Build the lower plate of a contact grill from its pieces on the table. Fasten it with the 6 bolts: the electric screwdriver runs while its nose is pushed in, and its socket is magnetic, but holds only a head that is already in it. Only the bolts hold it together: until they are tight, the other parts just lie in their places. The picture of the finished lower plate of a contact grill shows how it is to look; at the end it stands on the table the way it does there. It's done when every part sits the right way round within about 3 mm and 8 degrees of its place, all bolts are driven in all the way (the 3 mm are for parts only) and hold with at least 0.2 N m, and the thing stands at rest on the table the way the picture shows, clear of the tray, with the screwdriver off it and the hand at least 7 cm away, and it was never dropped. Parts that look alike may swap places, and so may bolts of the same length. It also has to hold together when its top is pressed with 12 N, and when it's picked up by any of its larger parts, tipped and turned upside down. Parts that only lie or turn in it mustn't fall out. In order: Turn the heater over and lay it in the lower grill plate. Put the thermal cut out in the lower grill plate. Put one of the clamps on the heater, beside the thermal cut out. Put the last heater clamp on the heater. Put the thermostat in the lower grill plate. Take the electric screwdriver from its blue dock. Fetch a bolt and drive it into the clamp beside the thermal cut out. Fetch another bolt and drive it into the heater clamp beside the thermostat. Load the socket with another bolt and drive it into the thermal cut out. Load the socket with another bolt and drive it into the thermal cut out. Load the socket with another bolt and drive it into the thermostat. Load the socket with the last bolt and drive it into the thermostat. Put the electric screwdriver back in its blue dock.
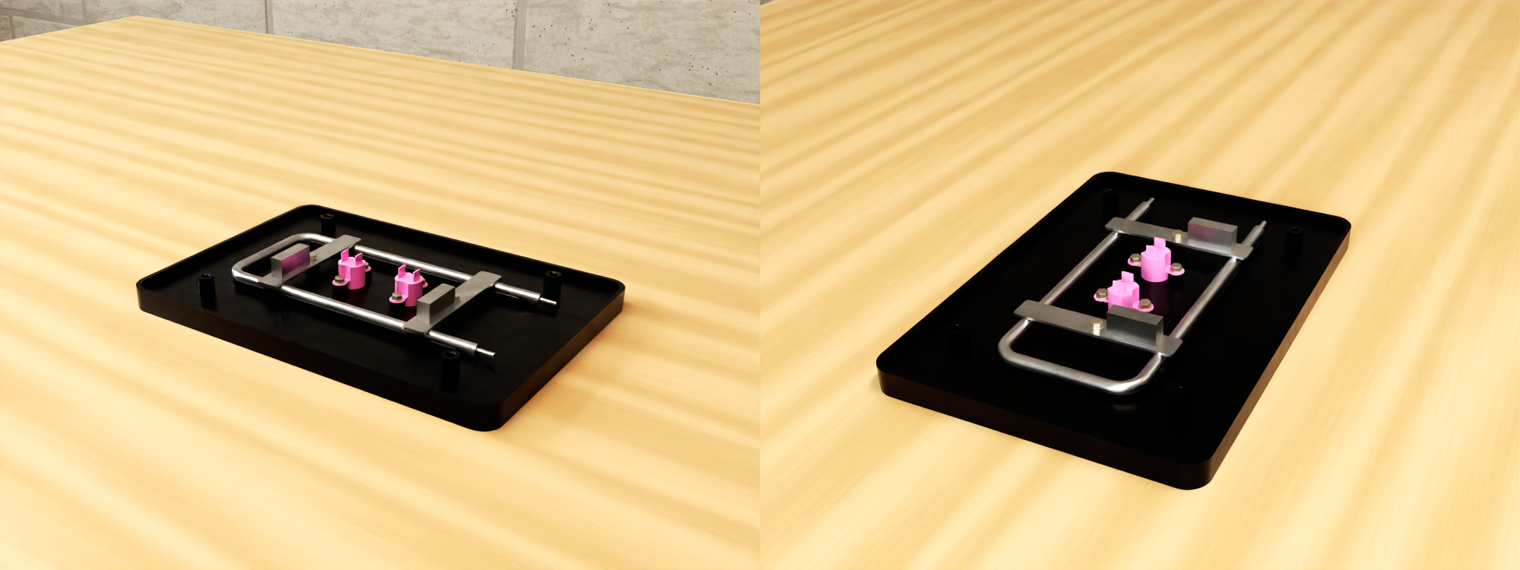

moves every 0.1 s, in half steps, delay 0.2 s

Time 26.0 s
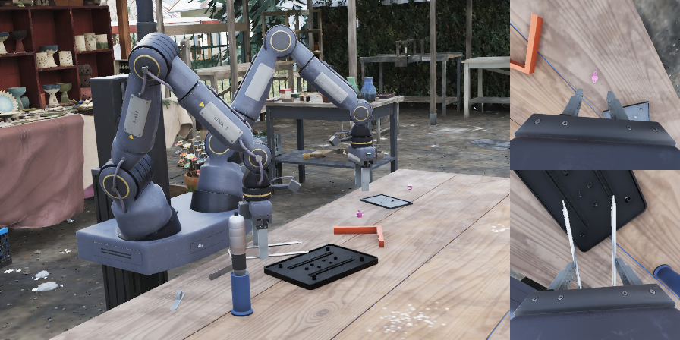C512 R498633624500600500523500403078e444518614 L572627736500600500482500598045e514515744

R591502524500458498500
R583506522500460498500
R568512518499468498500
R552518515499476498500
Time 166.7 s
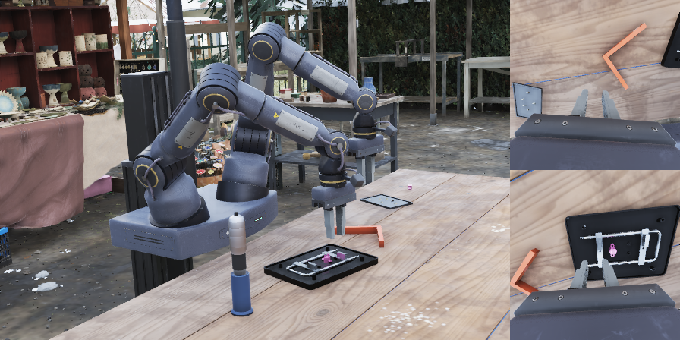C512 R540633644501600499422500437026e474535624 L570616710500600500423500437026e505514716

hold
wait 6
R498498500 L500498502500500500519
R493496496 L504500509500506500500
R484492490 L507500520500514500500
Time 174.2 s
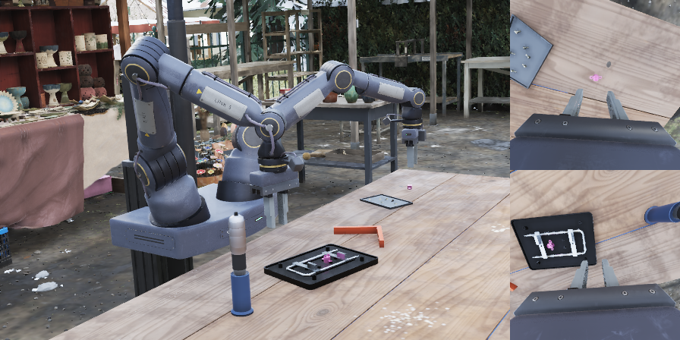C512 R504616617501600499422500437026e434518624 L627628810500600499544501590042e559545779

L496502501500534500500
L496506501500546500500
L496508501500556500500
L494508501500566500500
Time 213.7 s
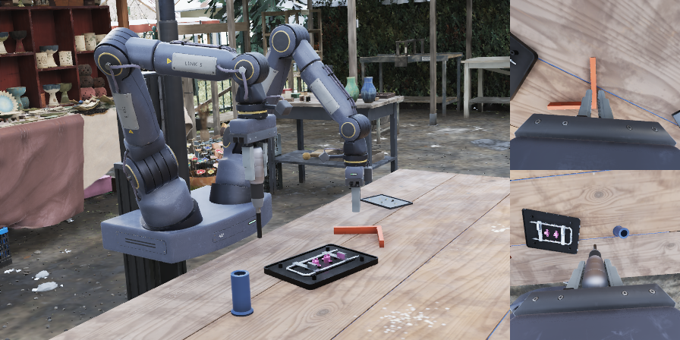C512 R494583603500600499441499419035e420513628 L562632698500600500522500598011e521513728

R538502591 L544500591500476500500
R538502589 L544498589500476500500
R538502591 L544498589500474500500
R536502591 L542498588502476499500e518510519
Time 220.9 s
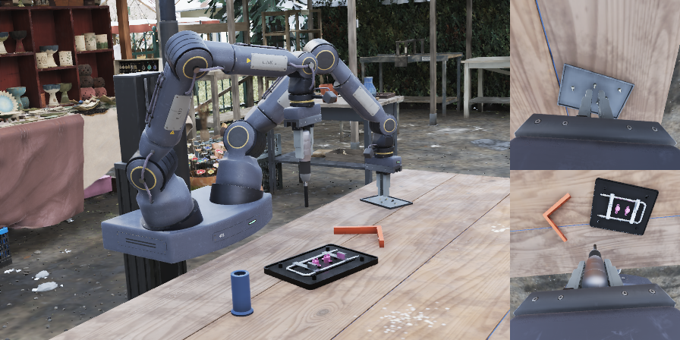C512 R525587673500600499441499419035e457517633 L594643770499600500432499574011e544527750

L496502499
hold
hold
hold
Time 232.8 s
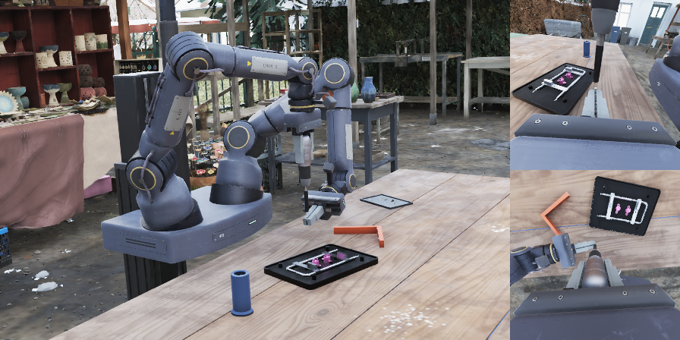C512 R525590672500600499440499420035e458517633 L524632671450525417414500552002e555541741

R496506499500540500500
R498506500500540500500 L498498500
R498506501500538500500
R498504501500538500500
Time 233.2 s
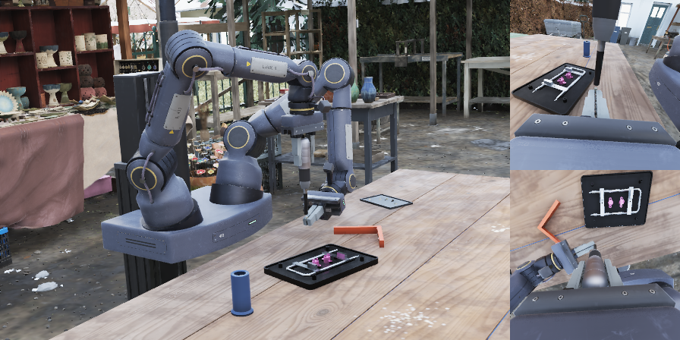C512 R524592672500600499422499437035e457516635 L524632671450525417414500552002e555541741

R498500500500540498500
R498500500500542498500
R498500500500540500500
R498500500498498500500e505504495
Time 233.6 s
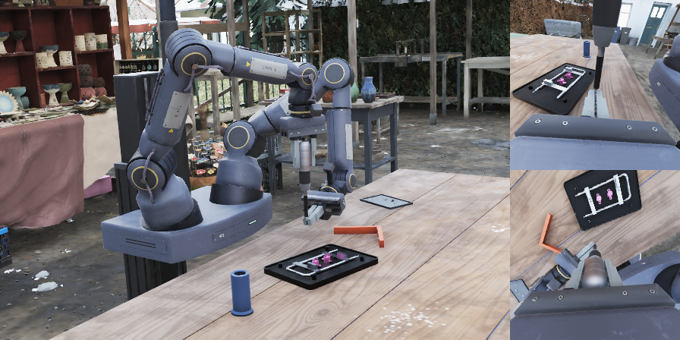C512 R525593672500600499406500467035e457515637 L524632671450525417414500552002e555541741

R498500500498440500500
R498500500500406500500
R498498501500398500500
R497498503500398500500e512518474
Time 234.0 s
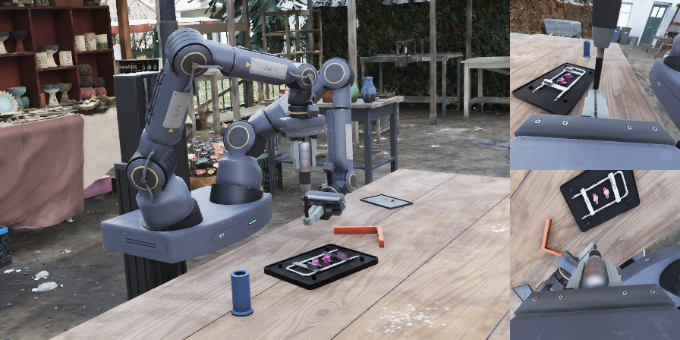C512 R525594672500600499409500459035e457515636 L524632671450525417414500552002e555541741

R495496503500398500500
R496498501500398500500
R494498499500400500500
R497498497502460500500
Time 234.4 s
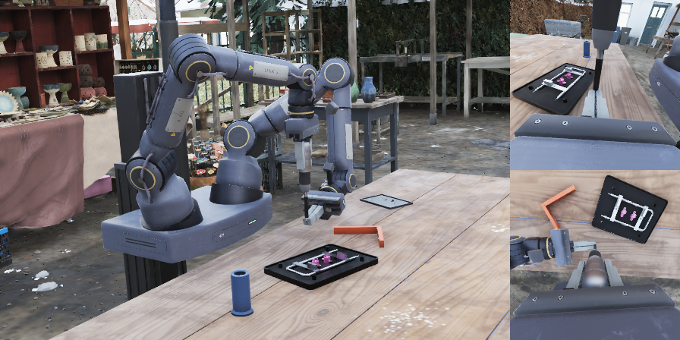C512 R524594673501600499463499407035e459519631 L524632671450525417414500552001e555541741

R499498498502540500500e499498504
R500498500500590502500
R500498502498602501500
R500498502498602500500
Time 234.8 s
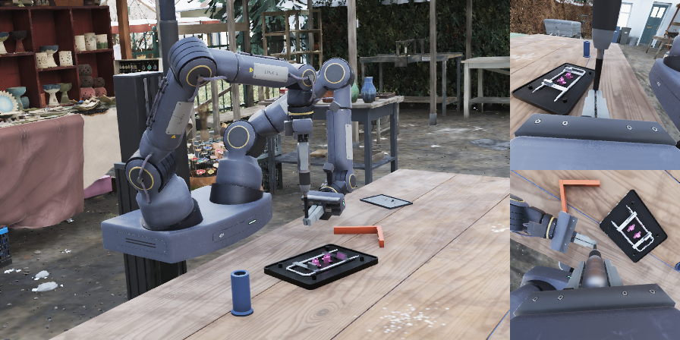C512 R524594672501600500488500401035e460520629 L524632671450525417414500552001e555541741

R498498501500602500500e493488519
R498498501500602500500
R496498501500600500500
R496498501500542500500
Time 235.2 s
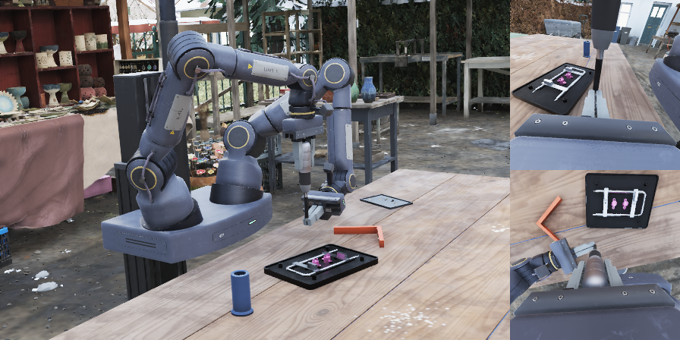C512 R525594672500600499417499444035e458516636 L524632671450525417414500552001e555541741

R496498501500460500500
R496498499500410500500e508516475
R496498499502398500500
R496500499501428502500
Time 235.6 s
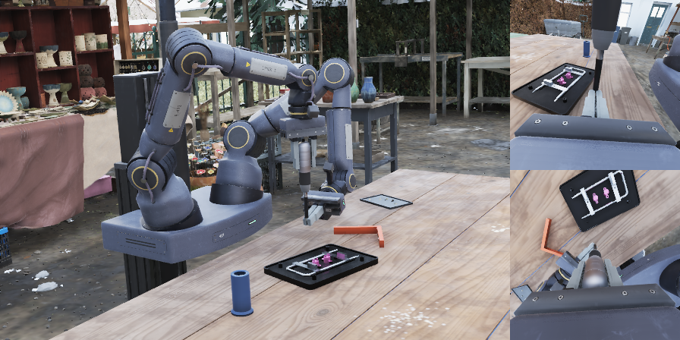C512 R525594672500600499409499459035e457515637 L524632671450525417414500552001e555541741

R498500500500470500500
hold
L498498500498500500500
hold
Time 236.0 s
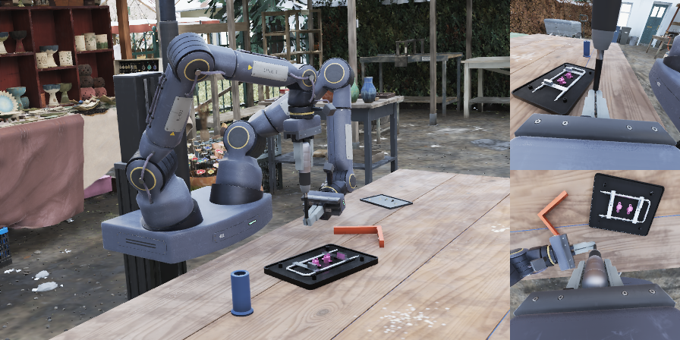C512 R525594672501600499441500419035e458518633 L524632671450525417414500552002e555541741

hold
L498496501
R496500501
hold
hold
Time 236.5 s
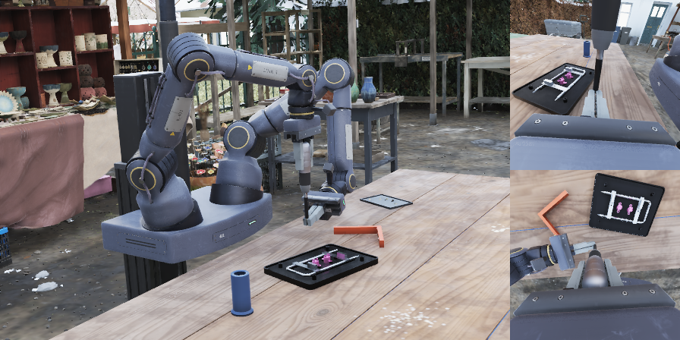C512 R525594672501600499441500419035e458518633 L524632671450525417414500552002e555541741

R498500500
hold
hold
hold
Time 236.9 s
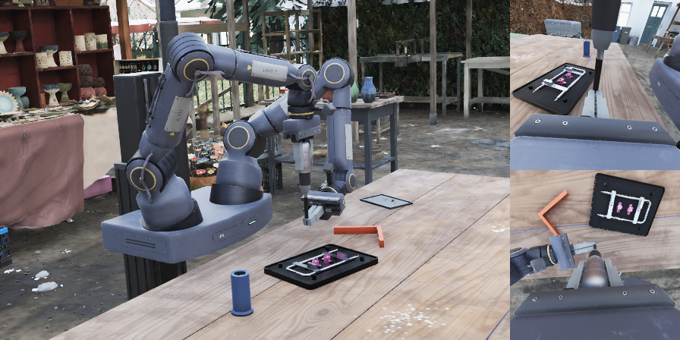C512 R524594672501600499441500419035e458518633 L524632671450525417414500552002e555541741

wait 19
L498498500500500500514
L498498500500500500508
hold
hold
R498496501500500500500 L500498502
R498492501 L501498506
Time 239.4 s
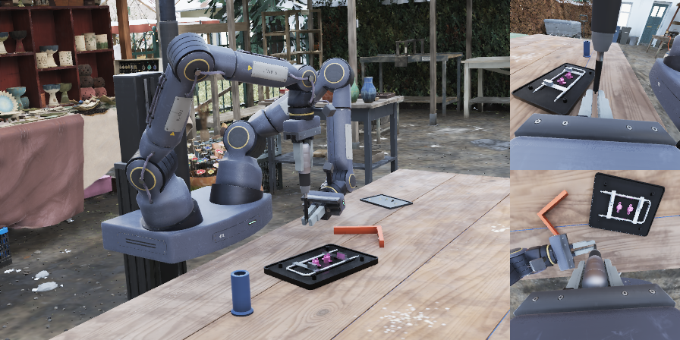C512 R524595672500600499441499419035e459518633 L524632671450525417414500552009e555541741

R498490500 L505498512e498496500
R499488496 L512496519
R503488488 L520494529503500497500
R510490478 L527496542506500491500
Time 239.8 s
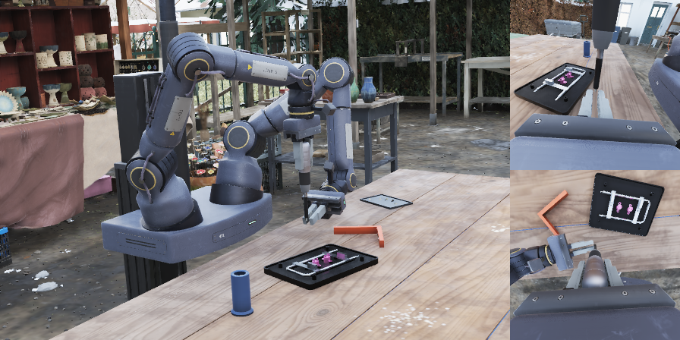C512 R524594672500600499441499419035e458518633 L525631673450525417414500552009e555541742

R517494465 L539500553512502486500
R522502450 L549502561517504481500
R526508436 L557504569520504478500
R532514426 L562506575523506475500
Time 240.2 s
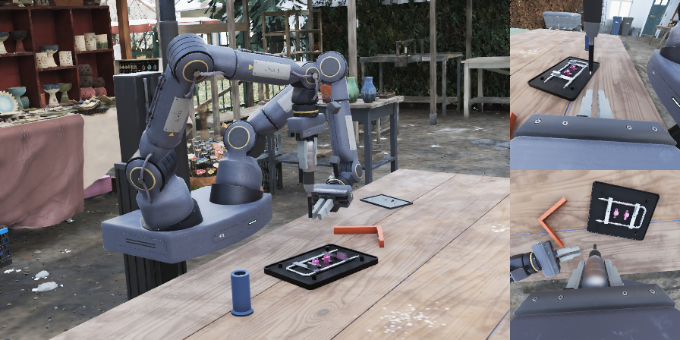C512 R528593665500600499441500419035e459519631 L535631685452536420415504553009e550534747

R535520424e517526471 L566508578525506473500
R532524427 L568508578527506474500
R527524439 L566508578527508474500
R520524449 L567508580527508474500
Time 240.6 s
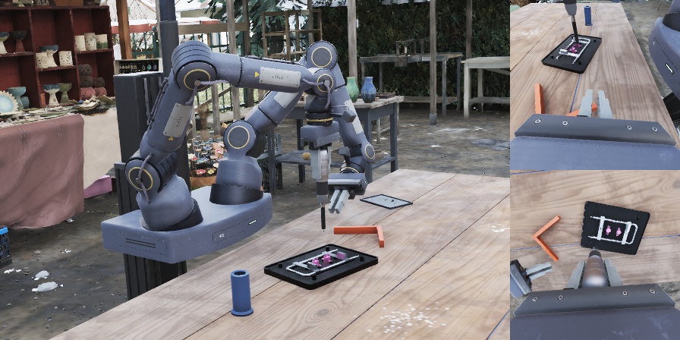C512 R534597651500600499441499419035e461522627 L547633699457555428418510557009e545528751

R514522466 L566508578527508474500
R509520480 L569508582527510474500
R504516491 L570506583528510476500
R500508498 L569506580528510476500e499500487
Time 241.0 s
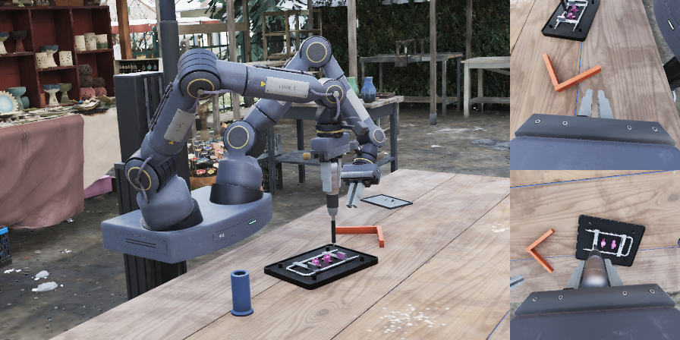C512 R539603641500600499441499419035e464527623 L562634716466575444424514564009e540524752

R498502500 L567506580528510476500
R496500499 L570506583528512476500
L570506583528512478500
R498498501 L569504580528512478500
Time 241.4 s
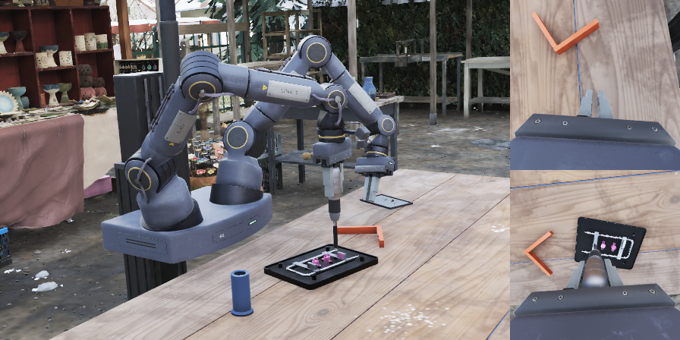C512 R540605640500600499441499419035e465528622 L578636734477590463432513572009e540523751

L568504578530510478500
L564506577529510480500
L557508569527510484500
L546514556522508487500
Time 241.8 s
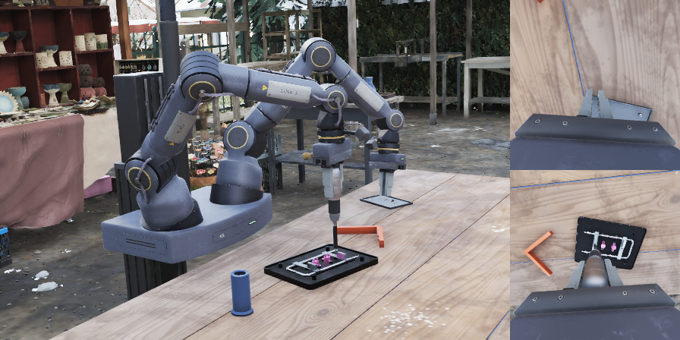C512 R540605640500600499441499419035e465528622 L594637751490598484440507580009e542525749

L535518541515506487500
L521522526510504492500
L509520514
L501518504502502499500
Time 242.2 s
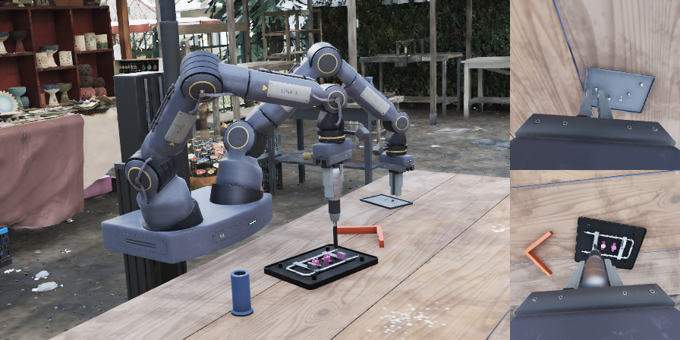C512 R540605640500600499441499419035e465528622 L603641762499600498445501583009e546529747

L498512501
L498506500
hold
hold
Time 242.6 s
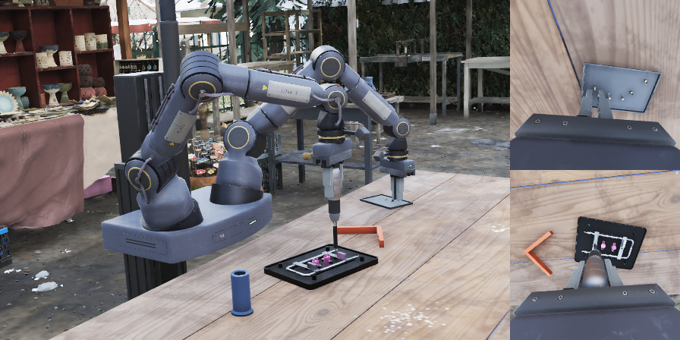C512 R540605640500600499441499419035e465528622 L604645763499600500446500584009e548532747

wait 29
R498498500
R498500500
R496502499
R496502499
R496502499
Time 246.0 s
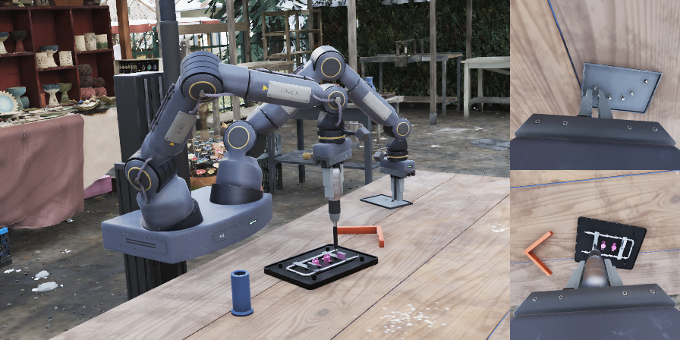C512 R540605640500600499441499419035e465528622 L604645763500600500446500584009e549532747

R496504499
R498504500
R498502500
R498502500
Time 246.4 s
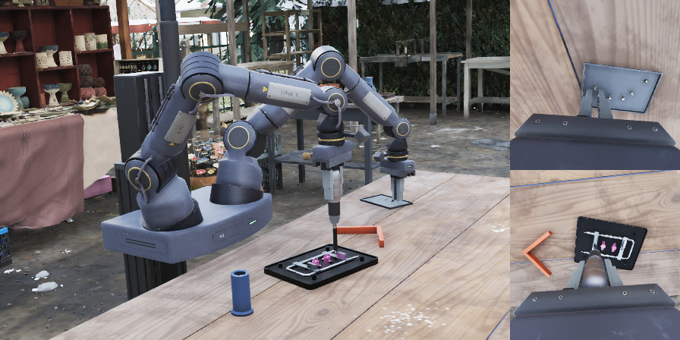C512 R539607640500600499441499419035e465528622 L604645763500600500446500584009e549532747

R496502499
R496502499
R498502501
R498502501
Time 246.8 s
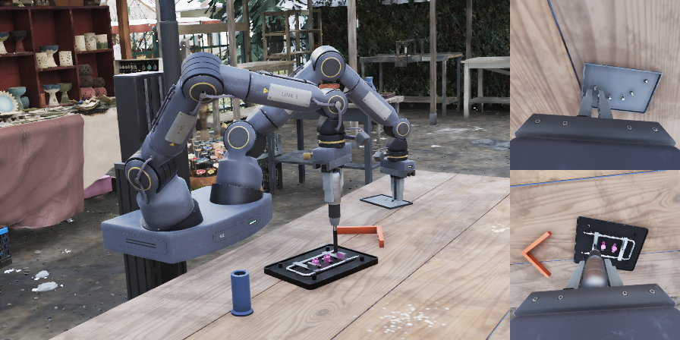C512 R539608640500600499441499419035e465529622 L604645763500600500446500584009e549532747

R498502500
R498502500
R496502499
R496496499
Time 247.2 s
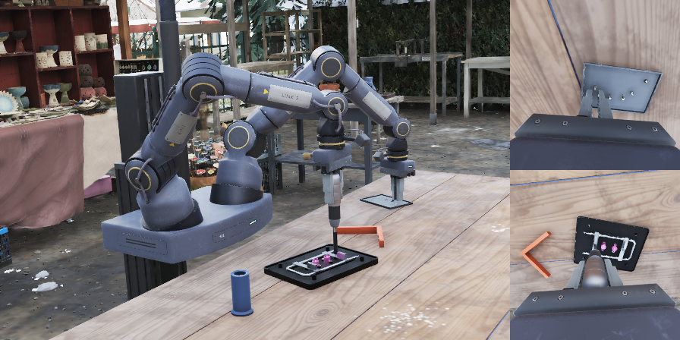C512 R539609640500600499441499419035e466529622 L604645763500600500446500584009e549532747

hold
hold
hold
hold
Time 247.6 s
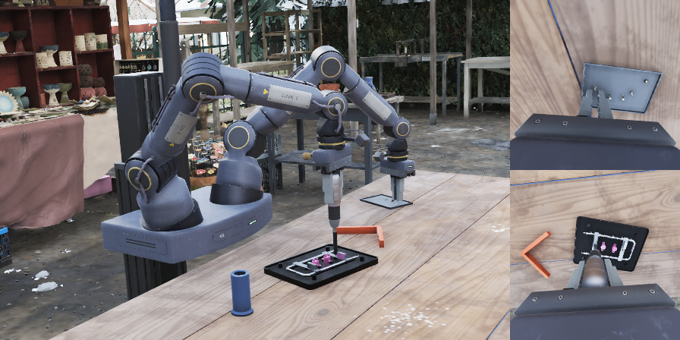C512 R539609640500600499441499419035e465529622 L604645763500600500446500584009e549532747

hold
R498498500
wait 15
R498500501
hold
R498500501
R498500501
R496500501
